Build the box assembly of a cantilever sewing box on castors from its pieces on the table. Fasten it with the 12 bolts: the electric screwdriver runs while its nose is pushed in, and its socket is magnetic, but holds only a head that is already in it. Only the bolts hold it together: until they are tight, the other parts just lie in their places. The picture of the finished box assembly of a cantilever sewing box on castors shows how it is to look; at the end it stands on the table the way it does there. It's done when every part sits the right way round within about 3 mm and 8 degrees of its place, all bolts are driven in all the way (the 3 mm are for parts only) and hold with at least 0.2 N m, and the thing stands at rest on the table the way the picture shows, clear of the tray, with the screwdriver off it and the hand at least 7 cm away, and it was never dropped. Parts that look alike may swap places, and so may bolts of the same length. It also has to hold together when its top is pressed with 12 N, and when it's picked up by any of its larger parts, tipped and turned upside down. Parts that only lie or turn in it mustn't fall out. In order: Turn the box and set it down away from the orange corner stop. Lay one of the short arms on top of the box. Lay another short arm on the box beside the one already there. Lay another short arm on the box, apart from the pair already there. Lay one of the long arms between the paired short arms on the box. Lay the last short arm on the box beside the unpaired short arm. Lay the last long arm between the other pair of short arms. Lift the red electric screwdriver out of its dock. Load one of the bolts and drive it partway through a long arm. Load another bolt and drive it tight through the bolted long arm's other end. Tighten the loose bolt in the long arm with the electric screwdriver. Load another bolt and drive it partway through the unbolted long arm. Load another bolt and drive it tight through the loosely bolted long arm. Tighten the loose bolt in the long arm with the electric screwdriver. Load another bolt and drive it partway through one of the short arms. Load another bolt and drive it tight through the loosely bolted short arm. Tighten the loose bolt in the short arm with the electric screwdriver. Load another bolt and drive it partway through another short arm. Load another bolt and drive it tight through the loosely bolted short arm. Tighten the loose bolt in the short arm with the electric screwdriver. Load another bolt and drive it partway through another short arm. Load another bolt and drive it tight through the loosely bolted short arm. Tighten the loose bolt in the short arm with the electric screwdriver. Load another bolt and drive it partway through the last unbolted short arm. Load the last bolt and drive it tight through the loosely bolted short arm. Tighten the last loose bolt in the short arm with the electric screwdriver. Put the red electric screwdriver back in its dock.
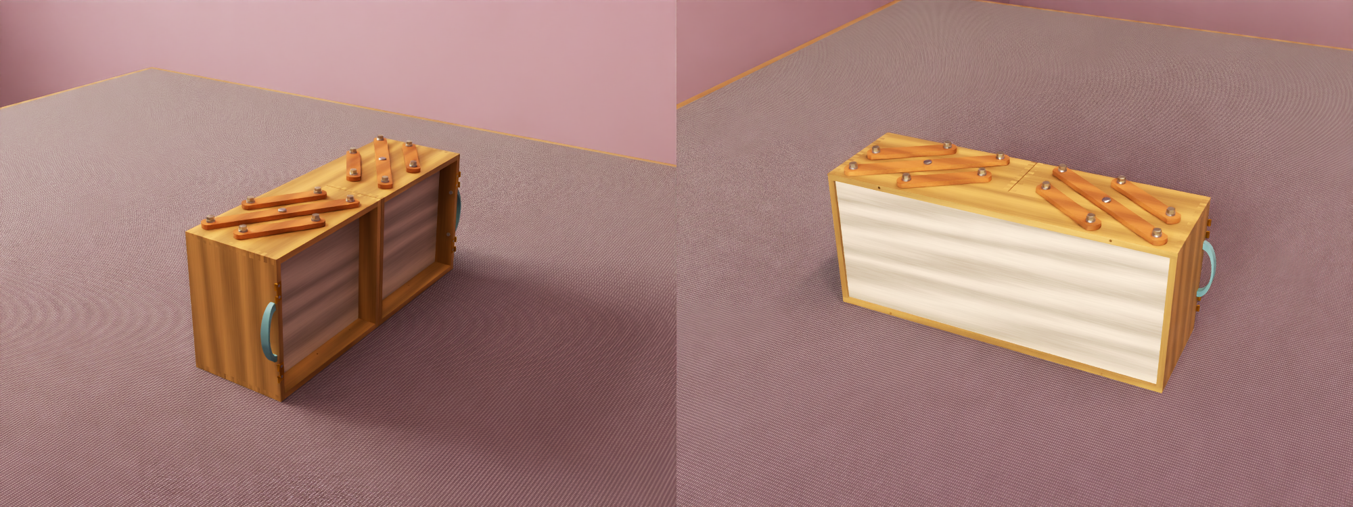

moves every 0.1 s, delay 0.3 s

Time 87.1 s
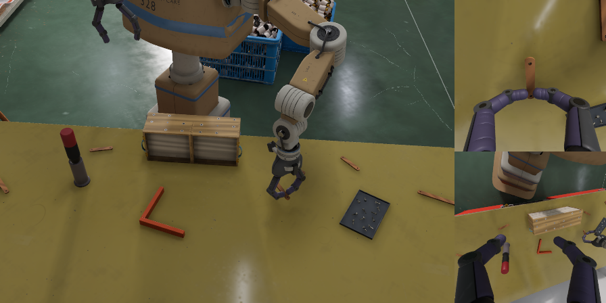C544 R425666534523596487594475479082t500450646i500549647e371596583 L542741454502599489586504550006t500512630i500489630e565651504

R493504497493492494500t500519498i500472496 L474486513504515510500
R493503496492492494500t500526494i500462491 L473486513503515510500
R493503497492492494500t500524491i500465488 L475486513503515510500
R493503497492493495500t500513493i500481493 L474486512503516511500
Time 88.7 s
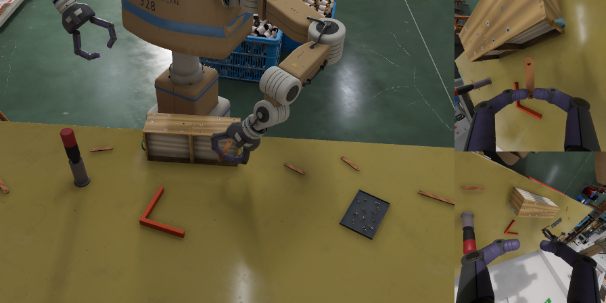C544 R415673525560572467579450535030t500476631i500523631e341619594 L497719471447583520578557472006t500512630i500489630e563647502

R492504497490495496500 L474486512497512515500
R492504497490495495500 L474487511496511515500
R493504497490495496500 L474487511495510515500
R493504497489495496500 L474486511495510515500
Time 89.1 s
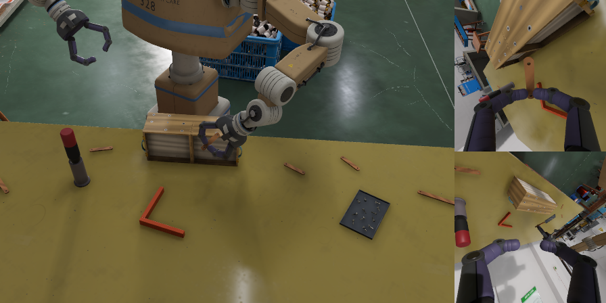C544 R412675522567564462573451548030t500476630i500523631e336626598 L485714475436572527559569457006t500512630i500489630e562648502

R493504497489495496500 L475487512495510515500
R492505497489496496500 L474487512494509516500
R492505497489496496500 L472487512494508516500
R492504496489497496500 L472486511494508516500
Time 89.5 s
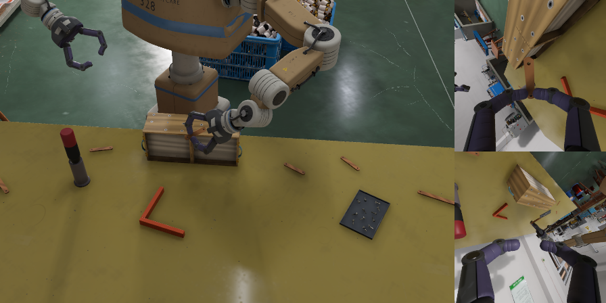C544 R409677520574554459566455561030t500476630i500523631e333633601 L474709479427560533536575444006t500512630i500489630e561650501

R493504496489497496500 L473487511494508516500
R494505496489497496500 L474488511494507517500
R494505496489497497500 L474487511493506517500
R493504496489497497500 L475487511493505516500t500495497
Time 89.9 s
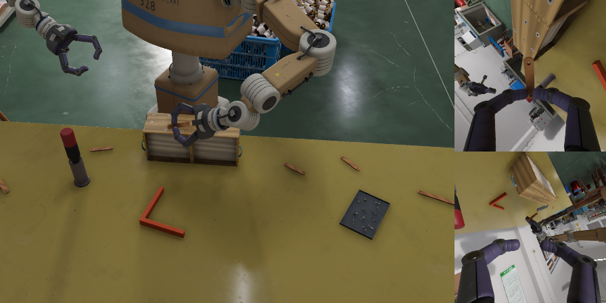C544 R406679518579542456560462571030t500476630i500523631e331639603 L463703484419545538511575434006t500512630i500489630e558654500

R493504497488497496500e501512499 L475487511493505517500i500508495
R494505497488498496500 L475488512493504517500
R494504496489498497500 L475488512493503517500
R494505496489498497500 L474488513493503517500
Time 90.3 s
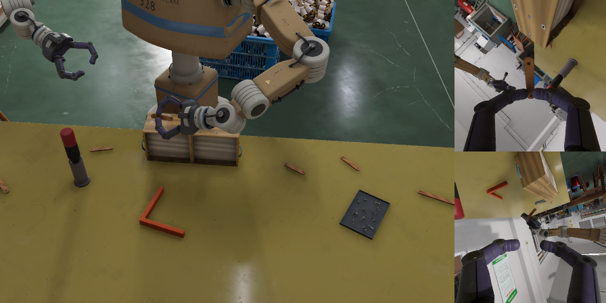C544 R404681516583531454554471579030t500476630i500523631e331645604 L451698488414530542488567427006t500512630i500489630e555659499

R495504496488499496500 L473486512493503517500
R495504497488499496500 L473486512493502517500
R494504497489499497500 L475487511493501517500
R494504496489499497500 L474487511492501517500
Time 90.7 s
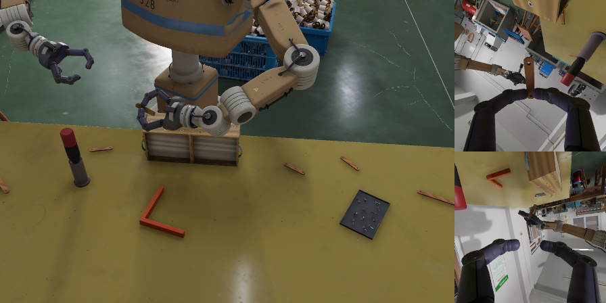C544 R401683513586519453551482584030t500476630i500523631e332650604 L440693492411513544469554422006t500512630i500489630e549664498

R496503495489500497500 L473487512492500517500
R500502495491500497500 L473488512493499517500
R504502494493500498500 L473488512493499518500
R509501492495500499500 L475488511493498517500
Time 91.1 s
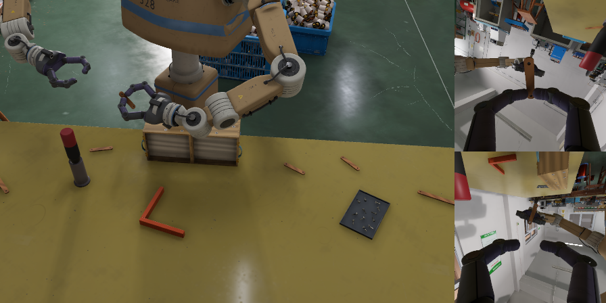C544 R399685511587507452549493587030t500476630i500523631e333657603 L429688496411497546456535418006t500512630i500489630e541670497

R514499491497500499500 L475487512493498517500
R516499492 L479489511494498515500
R514499493 L483491508495498512500
R511499495 L488493506497498508500
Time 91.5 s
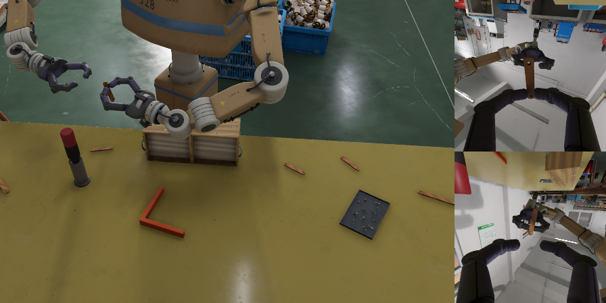C544 R401686508588500452548500588030t500476630i500523631e336662600 L417683500414480546451514414006t500512630i500489630e531677498

R508498497 L493495504498499505500
R505498499
L500498501500499501500
hold
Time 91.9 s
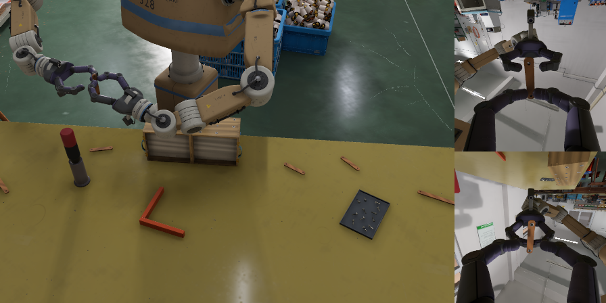C544 R406686505588500452548500588030t500476630i500523631e338664596 L410679503416470546451501413006t500512630i500489630e522681500

hold
hold
hold
hold
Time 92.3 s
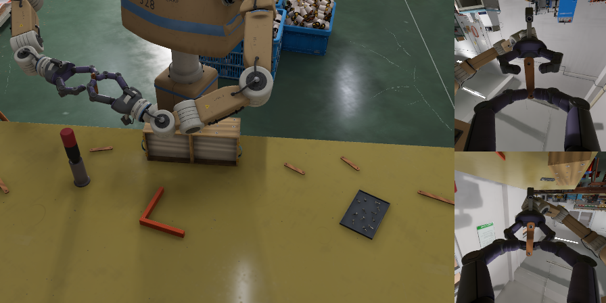C544 R407686505588500452548500588030t500476630i500523631e338664595 L410679503416469546452500412006t500512630i500489630e521682501

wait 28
Lt500496498
hold
Rt500501500
R502498501501501501500 Lt500495497
R503498500501502502500t500502500i500498500
R504497500502503503500i500497499
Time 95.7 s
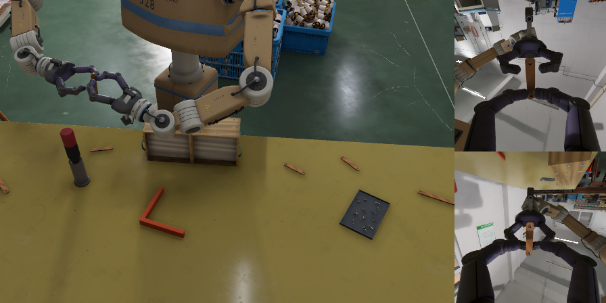C544 R407686505588500452548500588030t500476630i500523631e338664596 L410679503416469546452500412006t500513630i500490629e521682501

R505497499503504504500t500502499i500495498
R507497498503504504500t500503499i500495498
R509498497
R510498496i500497499
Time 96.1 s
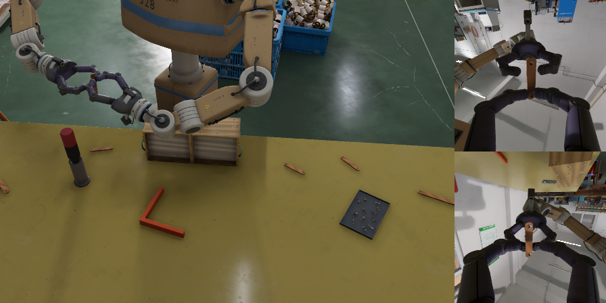C544 R408685504586504449551500586027t500478630i500521630e338662596 L410679503416469546452500412005t500513631i500490629e521682501

R509499495t500501500i500498500 Lt500494496i500506497
R507499496t500502500i500498500
R504499499t500502500i500497500
R502499501t500500501i500502502
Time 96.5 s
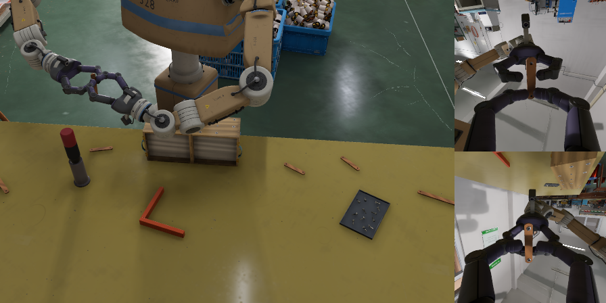C544 R411685502584507447553499585020t500481629i500517629e338661595 L410679503416469546452500412005t500513631i500490629e521682501

Ri500503502
R501499501t500501501i500502502
hold
Rt500503500i500498500
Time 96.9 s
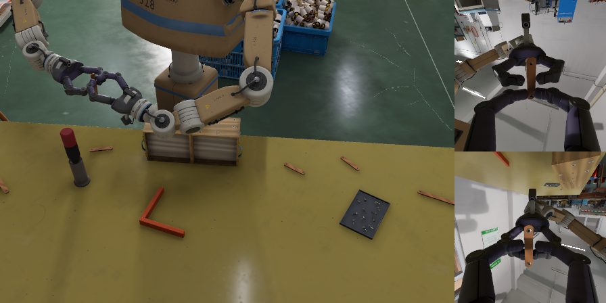C544 R412685501584507447553499585017t500482629i500515630e339661593 L410679503416469546452500412005t500513631i500490629e521682501

Ri500497499
Rt500503498i500494497
hold
Rt500502499i500497499
Rt500502500i500498500
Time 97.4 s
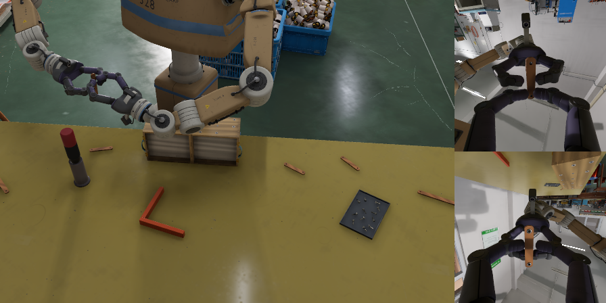C544 R412685501584507447553499585015t500484630i500515630e339661593 L410679503416469546452500412006t500513631i500490629e521682501

hold
Rt500503499i500497499
Rt500504499
Ri500497499
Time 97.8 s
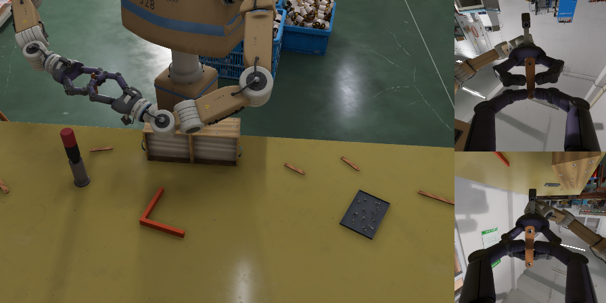C544 R413685501584507447553499585011t500485629i500512629e339661593 L410679503416469546452500412006t500512630i500490629e521682501

hold
Ri500496499
hold
hold
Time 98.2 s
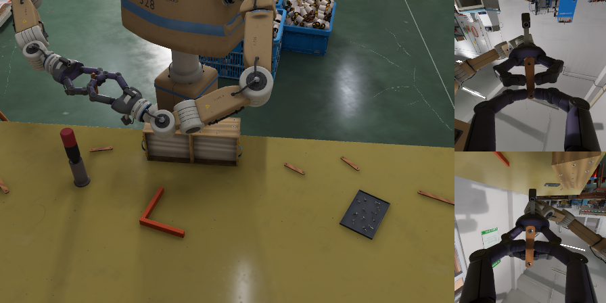C544 R413685501584507447553499585009t500486630i500512629e339661593 L410679503416469546452500412006t500512630i500489630e521682501

hold
hold
hold
hold
Rt500503498
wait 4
Li500506497
Lt500498499i500503499
Lt500501500i500499500
Lt500502500i500498500
hold
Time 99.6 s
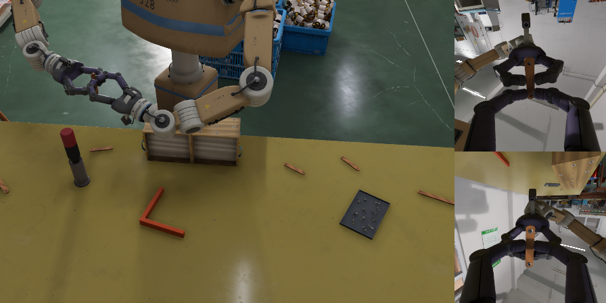C544 R413685501584507447553499585009t500486630i500512630e339661593 L410679503416469546452500412006t500512630i500489630e521682501

hold
Lt500502500i500498500
Lt500505500i500495501
Lt500504500
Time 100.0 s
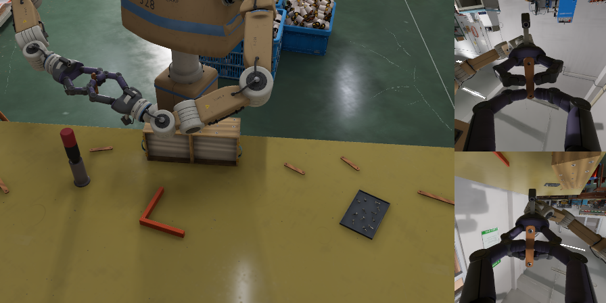C544 R413685501584507447553499585009t500487630i500512630e339661593 L410679503416469546452500412009t500514630i500488630e521682501

hold
Li500498500
hold
Lt500501500i500498500
L501499501t500503500i500497500
L502499501t500502500i500498500
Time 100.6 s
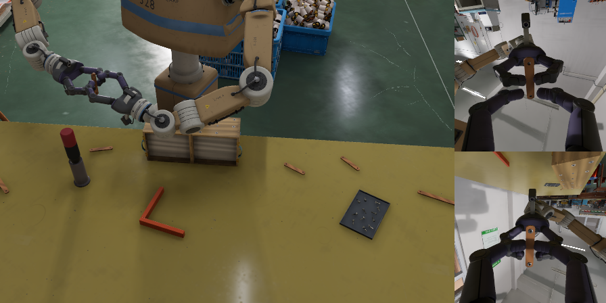C544 R413685501584507447553499585009t500487630i500512630e339661593 L410679503416469546452500412019t500518630i500483631e521682501

L505501499t500503500i500497500
L509502497
Ri500496498 L514503494t500501500i500499500
L518505492
L519506490
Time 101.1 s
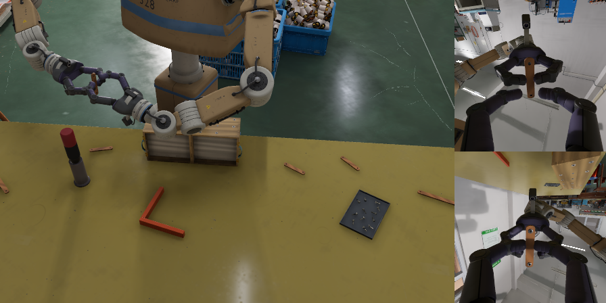C544 R412685501584507447553499585009t500487630i500512630e339661593 L411680502416469546452500412024t500521630i500480631e522682501

L518505491
L514503494
L509502496
L505500498
